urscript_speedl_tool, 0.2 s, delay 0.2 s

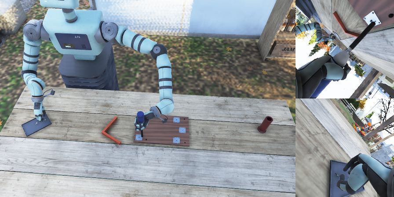R -617 1118 771, -2 100 0, -5 0 -100, 5, tips 15 27 91, 15 52 92, 5 36 63. L -51 978 600, -33 7 -94, 94 -12 -33, 0, tips 30 -55 85, 16 -30 60, 5 -28 60. Base. Camera 1905, 0 77 64, 100 0 0

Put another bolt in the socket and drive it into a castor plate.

speedl(in_tool([0.000, 0.001, 0.002, 0.00, 0.00, 0.00]), a=5) # right
rq_move(241) # right
set_thumb([0.000, 0.000, 0.000]) # right
set_index([0.000, 0.000, 0.000]) # right
set_middle([0.000, 0.000, 0.000]) # right
speedl(in_tool([0.000, 0.000, 0.000, 0.00, 0.00, 0.00]), a=5) # left
rq_move(255) # left
set_thumb([0.000, 0.000, 0.000]) # left
set_index([0.000, 0.000, 0.000]) # left
set_middle([0.000, 0.000, 0.000]) # left
set_base([0.000, 0.000, 0.00])
